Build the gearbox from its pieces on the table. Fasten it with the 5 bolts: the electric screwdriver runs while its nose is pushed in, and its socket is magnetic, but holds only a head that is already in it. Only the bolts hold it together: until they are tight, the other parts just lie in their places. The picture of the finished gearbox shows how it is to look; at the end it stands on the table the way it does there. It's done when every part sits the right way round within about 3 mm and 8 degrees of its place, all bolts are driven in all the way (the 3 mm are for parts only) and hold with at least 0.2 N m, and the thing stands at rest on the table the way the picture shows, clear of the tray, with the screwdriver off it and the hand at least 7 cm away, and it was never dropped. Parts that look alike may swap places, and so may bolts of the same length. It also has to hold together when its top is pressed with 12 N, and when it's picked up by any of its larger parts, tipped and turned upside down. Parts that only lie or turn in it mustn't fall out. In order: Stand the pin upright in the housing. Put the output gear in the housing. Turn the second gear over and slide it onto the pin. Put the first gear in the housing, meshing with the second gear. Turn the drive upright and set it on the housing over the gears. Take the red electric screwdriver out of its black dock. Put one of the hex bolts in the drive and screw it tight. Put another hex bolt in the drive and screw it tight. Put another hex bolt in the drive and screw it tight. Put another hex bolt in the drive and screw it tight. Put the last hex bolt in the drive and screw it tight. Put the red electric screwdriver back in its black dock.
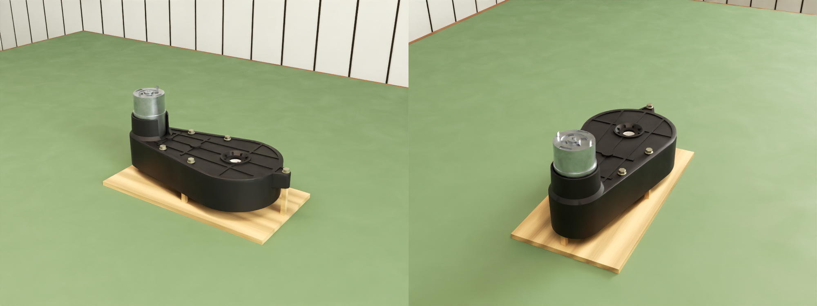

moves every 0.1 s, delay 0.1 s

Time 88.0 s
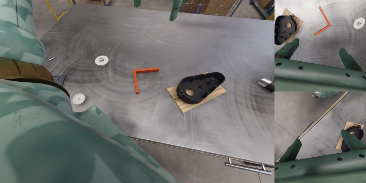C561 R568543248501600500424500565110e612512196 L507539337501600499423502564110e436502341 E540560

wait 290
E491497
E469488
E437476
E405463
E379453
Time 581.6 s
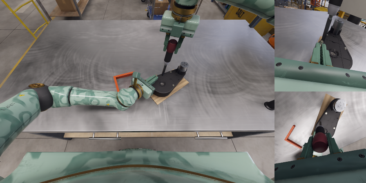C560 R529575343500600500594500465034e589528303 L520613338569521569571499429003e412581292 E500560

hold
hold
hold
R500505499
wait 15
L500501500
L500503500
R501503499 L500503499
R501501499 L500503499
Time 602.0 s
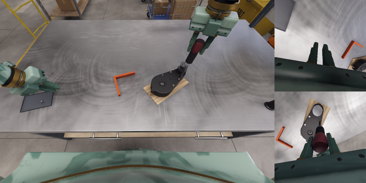C560 R550570336499600499594501465034e606524291 L400607316527593525579464550013e356538238 E500560

L458505494488486507500
L458508494488486508500
L460511494489486508500
L462513494490486508500
L467513495492488507500
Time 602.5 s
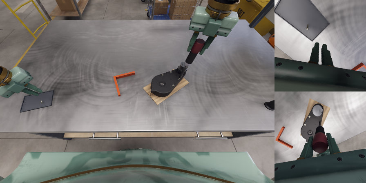C560 R550570336499600499594501465034e606524291 L378612313511599509565486574008e356537239 E500560

L473512496494490506500
L480509497495493505500
L486506497496491504500
L493502498498482502500
L499500500500471501500
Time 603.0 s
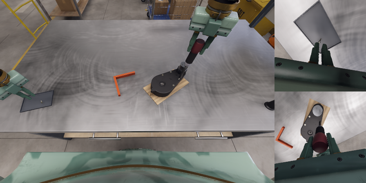C560 R550570336499600499594501465034e606524291 L367617311502600500549499587008e357538242 E500560

L500499500501461501500
L500499500500455500500
L500500500500452500500
L501500501500452500500
L501499500500452500500
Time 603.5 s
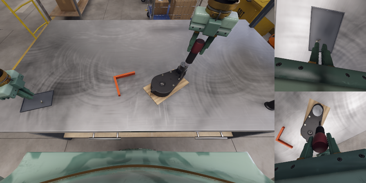C560 R550570336499600499594501465034e606524291 L367617311501600501472500596008e357538243 E500560

L500499500500452500500
L500500500500452500500
L500500499500452500500e500496501
L500499499500452500500
L500499499500452500500
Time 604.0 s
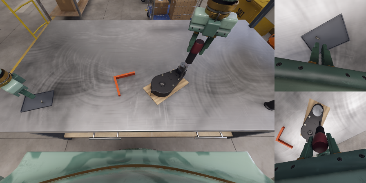C560 R550571336499600499594501465034e606525291 L367618312501600501407501536008e357539243 E500560

L500500500500452500500
L500500500500452500500
L500499500500452500500
L500499499501455500500
L501500499501463500500
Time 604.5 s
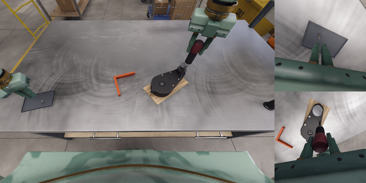C560 R550571336499600499594501465034e606525291 L367618312501600501415501448008e357539244 E500560

L500502499500474500500
L500506500500487500500
L500510500
L500512499
L499510499
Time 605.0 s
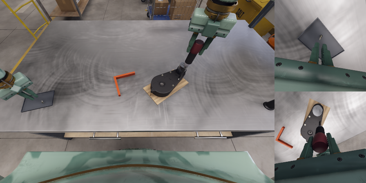C560 R550571336499600499594501465034e606525291 L367622312500600501436501423008e357539245 E500560

hold
L500501499
hold
hold
L500499500
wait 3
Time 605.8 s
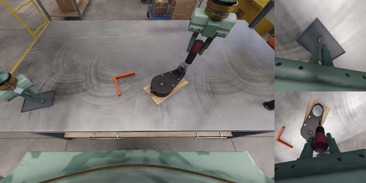C560 R550571336499600499594501465034e606525291 L366624312500600502435501424008e357540245 E500560

hold
hold
hold
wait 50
L500501500
R500499499 L500503500500502500500
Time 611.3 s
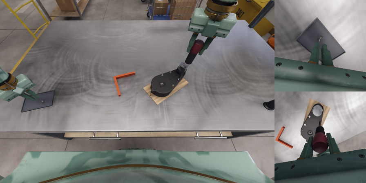C560 R550571336499600499594501465034e606525291 L366624312500600502435501424008e357540245 E500560

R500500499 L501506500500504500500
R501501499 L501509500500504500500
R501501499 L501510500500504500500
R500502500 L501511500500505500500
R500502500501500499500 L500510499500504500500
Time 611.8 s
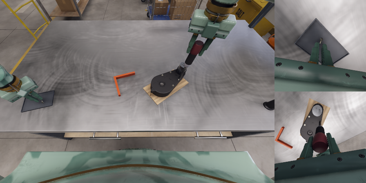C560 R550572336499600499594501465034e606525291 L367629313500600501430501428008e358541247 E500560

L500507500
R500502500 L501504500
L501503500
hold
hold
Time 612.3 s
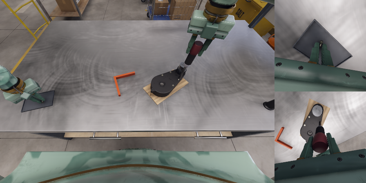C560 R550572336500600499594500465034e606525291 L367632313500600501429501430008e358542249 E500560

L500499500500500500492
hold
hold
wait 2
L500500499
hold
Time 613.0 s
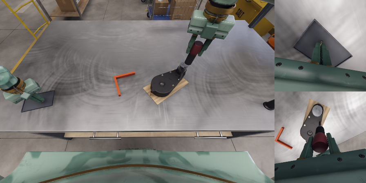C560 R550572336500600499594500465034e606525291 L367632313500600501429501430003e358542249 E500560

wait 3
R501501501
R502501502
hold
R502500501
R501498500
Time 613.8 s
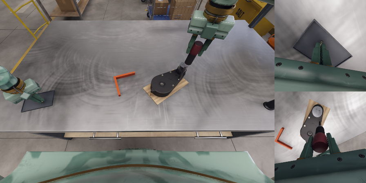C560 R550573337499600499594500465034e606526291 L367632313500600501429501430003e358542249 E500560

R500499498
R499499498
hold
hold
hold
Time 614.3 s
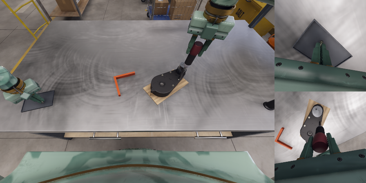C560 R550573336500600499594500465034e606526291 L367632313500600501429501430003e358542249 E500560

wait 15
R500500499
R500502499
R500504499
R500504500
R501503500
R501504499
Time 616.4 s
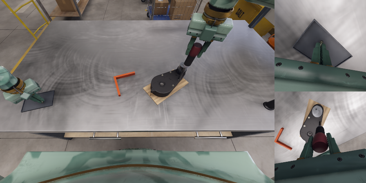C560 R550574336500600500594500465034e606527291 L367632313500600501429501430003e358542249 E500560

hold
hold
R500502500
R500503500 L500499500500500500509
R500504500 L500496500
